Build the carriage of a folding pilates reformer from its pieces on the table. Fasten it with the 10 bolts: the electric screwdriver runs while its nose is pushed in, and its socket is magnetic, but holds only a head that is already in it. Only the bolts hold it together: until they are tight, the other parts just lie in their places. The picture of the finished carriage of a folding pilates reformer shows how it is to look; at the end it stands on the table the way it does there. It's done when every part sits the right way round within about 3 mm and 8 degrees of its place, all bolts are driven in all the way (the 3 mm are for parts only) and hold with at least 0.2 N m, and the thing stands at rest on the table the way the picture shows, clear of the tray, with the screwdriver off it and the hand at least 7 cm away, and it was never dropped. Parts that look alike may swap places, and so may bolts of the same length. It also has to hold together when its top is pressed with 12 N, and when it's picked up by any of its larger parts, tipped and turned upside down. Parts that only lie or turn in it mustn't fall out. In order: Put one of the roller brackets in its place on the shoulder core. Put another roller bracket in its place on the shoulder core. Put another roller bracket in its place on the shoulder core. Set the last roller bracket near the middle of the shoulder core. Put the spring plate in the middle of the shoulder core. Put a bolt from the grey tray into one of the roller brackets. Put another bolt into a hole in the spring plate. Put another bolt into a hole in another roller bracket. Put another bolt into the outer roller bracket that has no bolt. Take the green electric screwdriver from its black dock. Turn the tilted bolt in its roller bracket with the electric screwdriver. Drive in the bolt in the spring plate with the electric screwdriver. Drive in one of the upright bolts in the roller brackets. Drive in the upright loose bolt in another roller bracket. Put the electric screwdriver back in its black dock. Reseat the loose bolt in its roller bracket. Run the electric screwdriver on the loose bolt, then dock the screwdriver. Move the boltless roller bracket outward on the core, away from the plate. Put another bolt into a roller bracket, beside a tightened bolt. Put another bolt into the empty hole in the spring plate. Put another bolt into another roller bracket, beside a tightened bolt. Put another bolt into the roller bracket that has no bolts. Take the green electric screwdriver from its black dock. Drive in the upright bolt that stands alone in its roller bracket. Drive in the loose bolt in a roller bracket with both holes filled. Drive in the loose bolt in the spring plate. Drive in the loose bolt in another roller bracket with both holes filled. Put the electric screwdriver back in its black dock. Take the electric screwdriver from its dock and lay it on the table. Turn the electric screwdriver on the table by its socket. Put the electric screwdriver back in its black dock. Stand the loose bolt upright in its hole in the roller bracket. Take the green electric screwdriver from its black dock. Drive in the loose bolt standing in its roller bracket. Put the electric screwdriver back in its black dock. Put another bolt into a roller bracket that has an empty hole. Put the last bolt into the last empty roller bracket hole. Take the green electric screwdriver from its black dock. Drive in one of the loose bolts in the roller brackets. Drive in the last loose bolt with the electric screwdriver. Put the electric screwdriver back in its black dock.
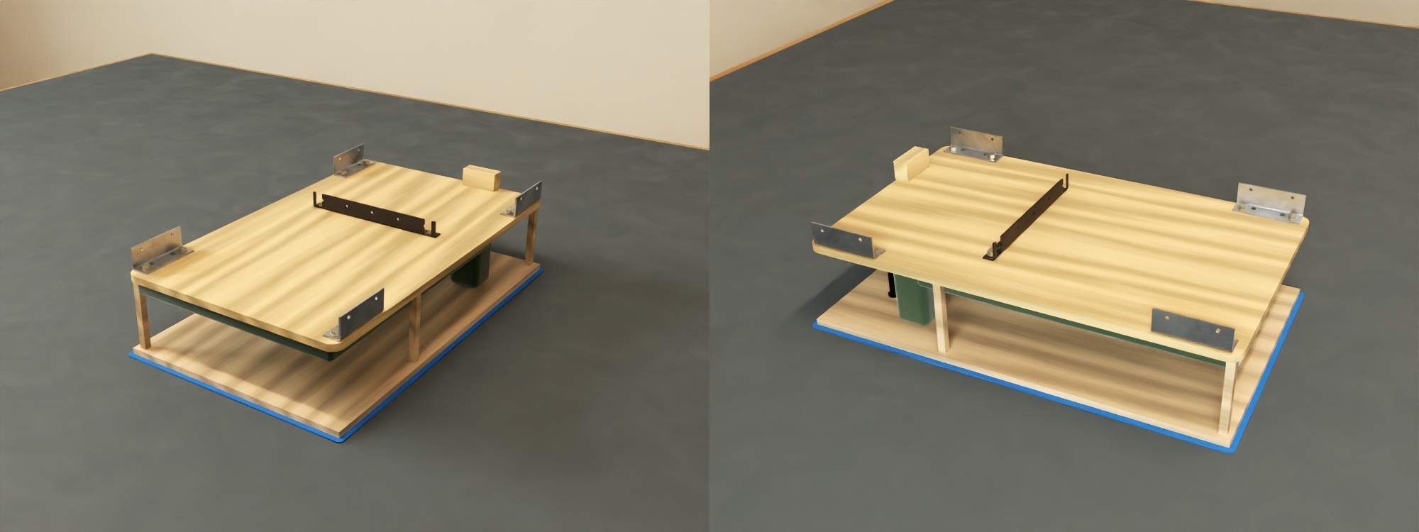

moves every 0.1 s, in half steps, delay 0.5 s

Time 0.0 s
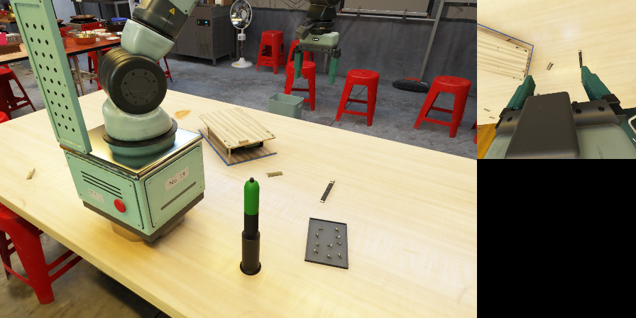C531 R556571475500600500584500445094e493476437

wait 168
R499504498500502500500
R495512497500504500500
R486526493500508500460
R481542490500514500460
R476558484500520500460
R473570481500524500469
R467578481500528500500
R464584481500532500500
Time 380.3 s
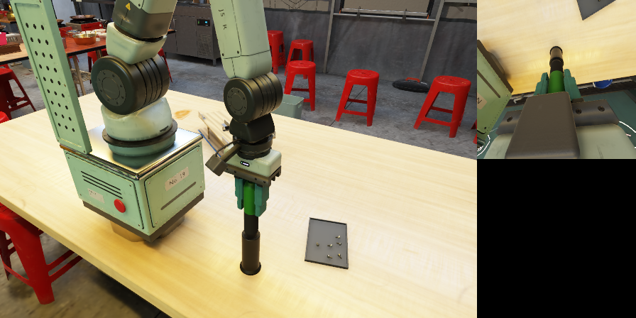C531 R506602368500600500583500445030e483467387

R500424500
R505422506
R513428518500494500500
R519444531500490500500
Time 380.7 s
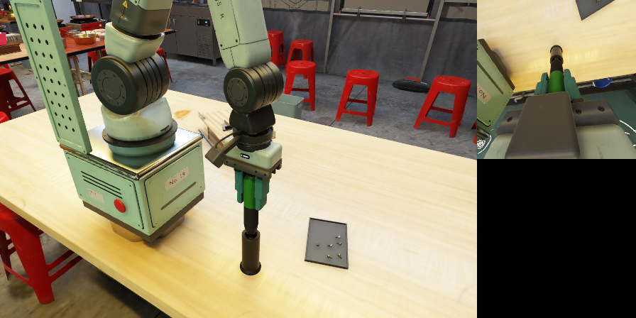C531 R506595368500600500583500445030e477464392

R531462547500486500500
R538478562500482500500
R545490575500478500500
R544496581500478500500
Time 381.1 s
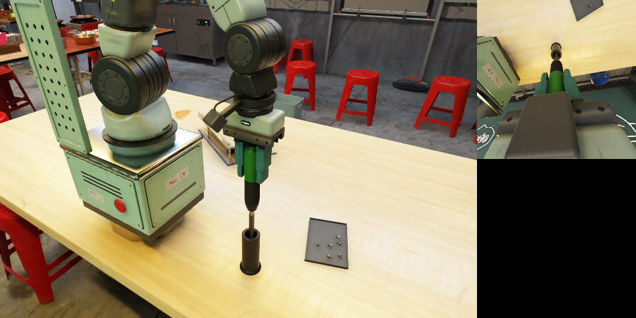C531 R507580369500600500584500446030e463459399

R539500588502478499500
R534500590502476499500
R526502594500476500500
R520504596500476500500
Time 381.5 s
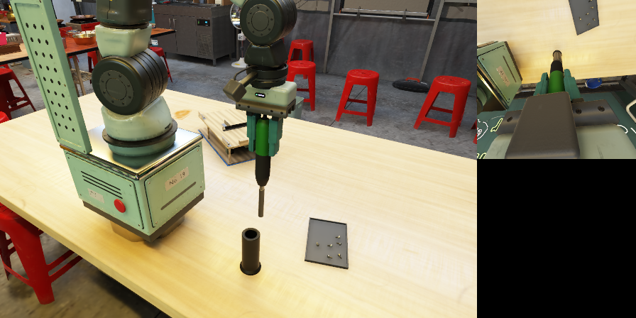C531 R514574381500600500590500457030e460458403

R515502599501478502500
R510500603503476500500
R500500601502476499500
R491498596500478500500
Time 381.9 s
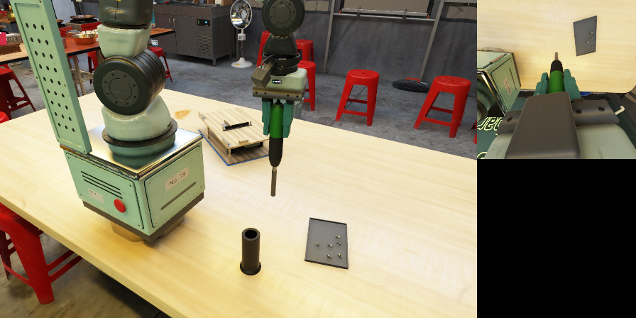C531 R521574400500600500596500473030e463459406

R484496597500476500500
R478498593500476500500
R471500594500478500500
R466500598501478502500
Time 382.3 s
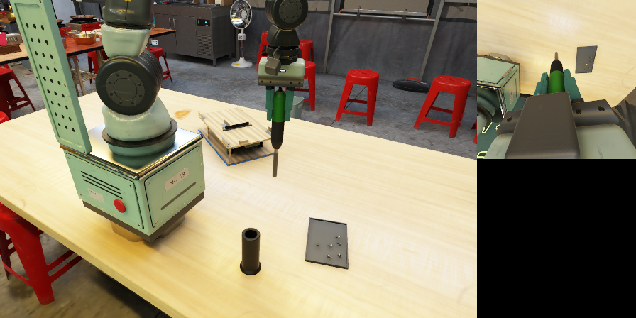C531 R523575421500600500599500490030e466459410

R461498595503476500500
R454498593502476499500
R449496587500476500500
R445494586500476500500
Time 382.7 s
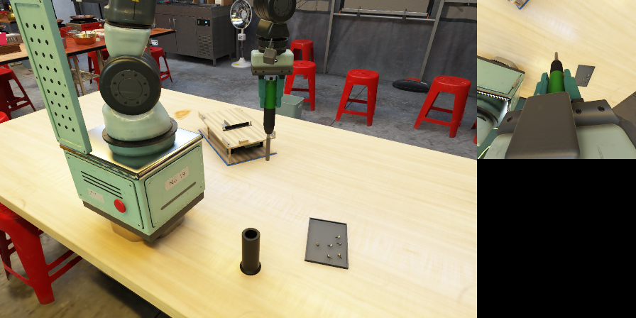C531 R518575441500600500600500506030e466459415

R442498580500478500500e504504520
R440504574501480502500
R443510560501482502500
R450514546500486500500
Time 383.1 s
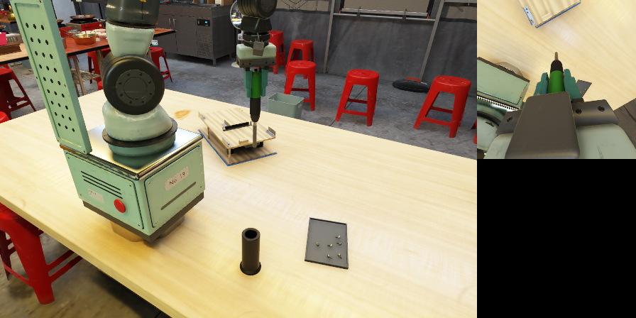C531 R509575461500600500597500523030e466460420

R468518528500490500500
R483518517
R495512507
R498506504
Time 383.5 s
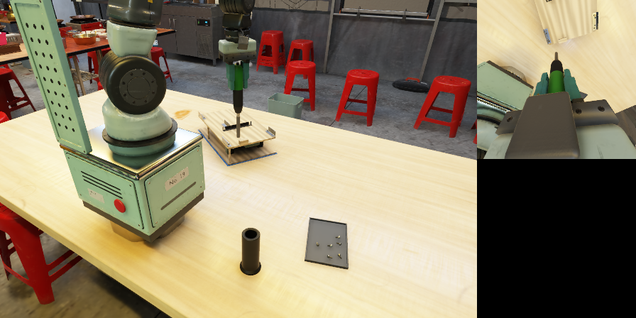C531 R496576476500600500593500538030e467461425

hold
R500500500
hold
hold
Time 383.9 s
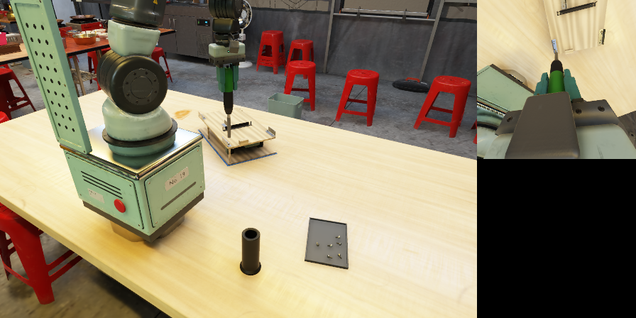C531 R492580480500600500591500542030e468462428

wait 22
R500500500
R502504499
R503510497
R503514497
R500516497
R500514497
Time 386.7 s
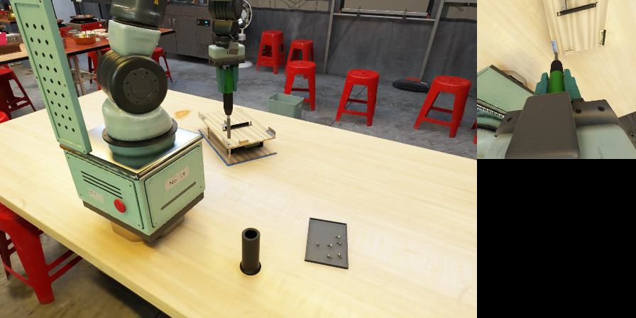C531 R492580480500600500591500542030e469462429

R502512499
R501508502
R500504500
hold
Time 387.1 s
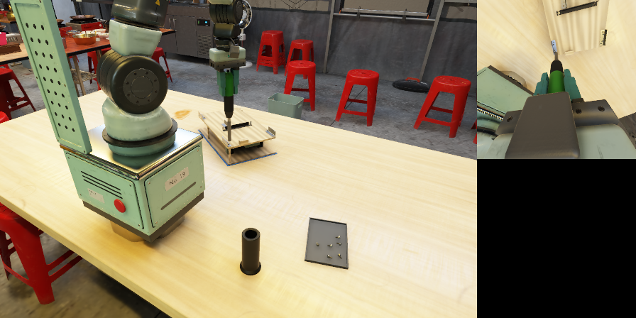C531 R492583480500600500591500541030e471463430

hold
hold
hold
R500500500
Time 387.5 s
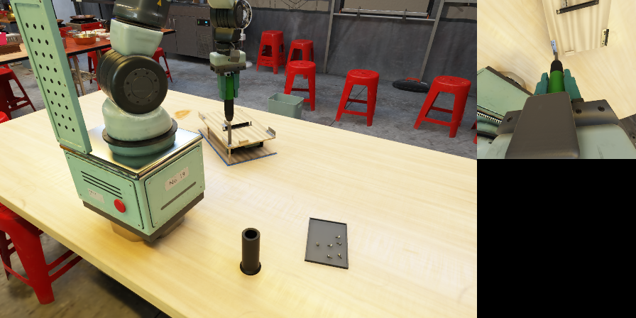C531 R492585479500600500591500542030e472464431

R500496500
R500496500
R497494500
hold
R497496500
R499498498
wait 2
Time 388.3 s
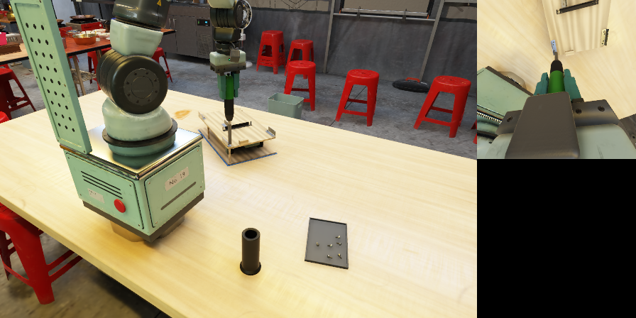C531 R492584479500600500591500542030e471464431

hold
hold
hold
hold
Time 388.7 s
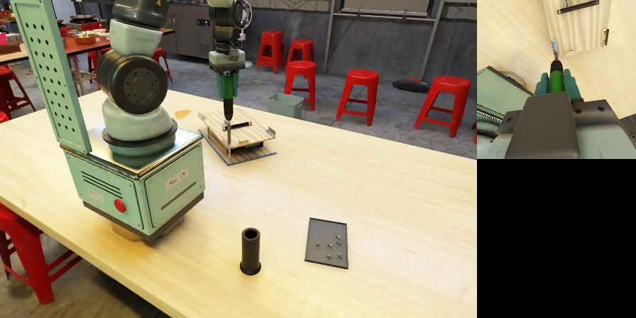C531 R492584479500600500591500542030e471463430

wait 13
R498502501
R498504501
R497508500
R499510498
R502514499
R502512499
hold
R500506497
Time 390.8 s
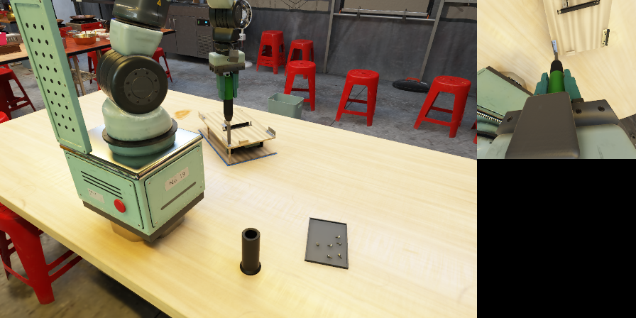C531 R492585479500600500591500542030e471464431

hold
hold
hold
hold
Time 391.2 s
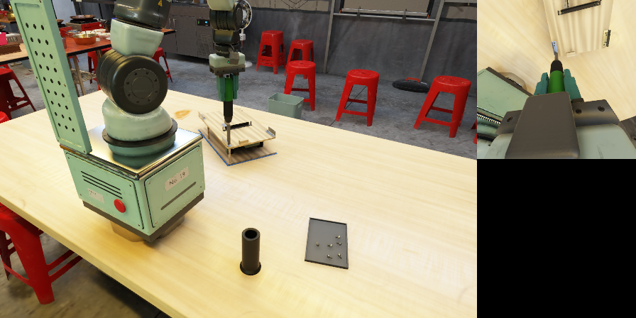C531 R492586480499600501591501542030e472464431

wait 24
R500508497
hold
hold
hold
hold
hold
Re489500515
hold
hold
hold
hold
hold
hold
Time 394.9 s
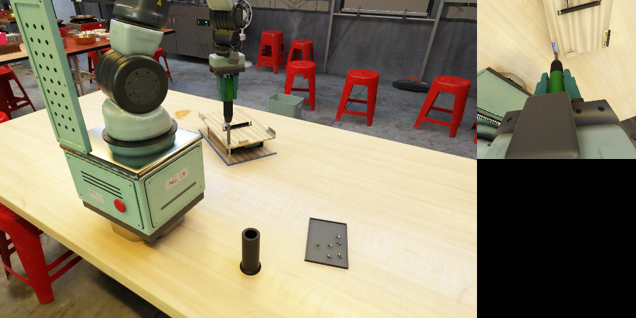C531 R492586480499600501591500542030e470464432

hold
R500504497
R500502497
R500502497
R500502497
R500500497
hold
R499502498
R499502498
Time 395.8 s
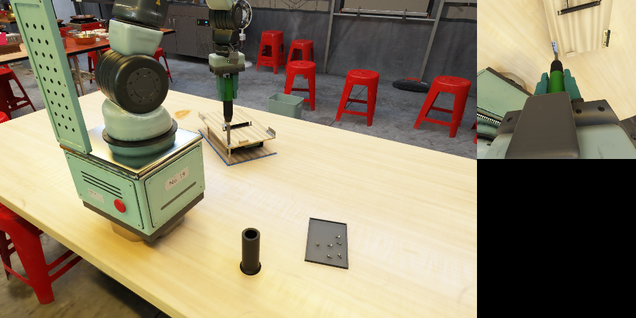C531 R492586480499600501591500542030e470464432

R499500498
hold
R499500498
hold
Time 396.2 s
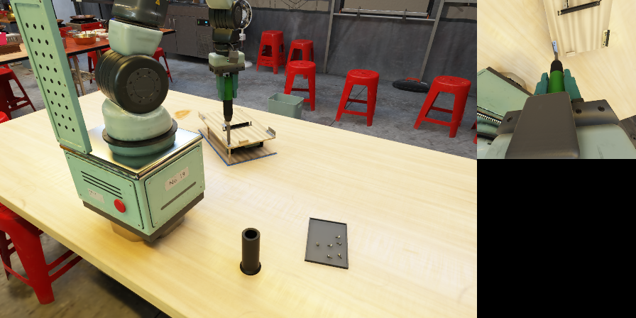C531 R492585480500600501591500542030e470464432

hold
hold
R500498500
hold
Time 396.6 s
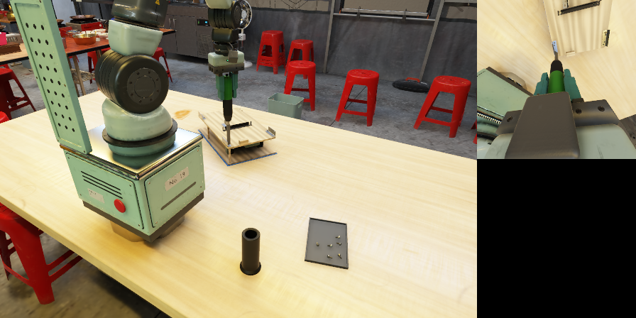C531 R491585480500600500591500542030e469463432

R500500500
hold
hold
hold
hold
